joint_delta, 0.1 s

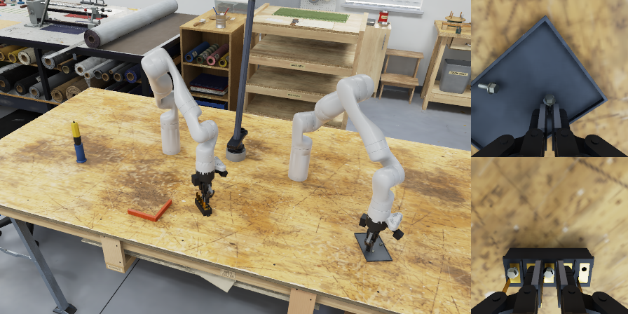R joints 23 48 -33 92 32 49 68, 435 9 56, 0 0 -100, 70 72 0, 13. L joints -35 48 10 89 -10 44 -24, 461 673 29, 0 0 -100, 96 -29 0, 4. Camera 1671 512 1078, -81 -25 -53, -31 95 3

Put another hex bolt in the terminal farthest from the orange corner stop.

R499499499500500501500510 L500498500500500502500496
